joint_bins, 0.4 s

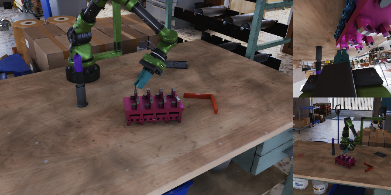R joints -14 37 19 93 -79 98 -71, 422 70 120, 6 -68 -74, 100 8 1, 6. Camera 1270 -463 631, -72 49 -49, 55 84 2

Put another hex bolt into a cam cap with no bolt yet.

128 129 128 129 128 127 129 1
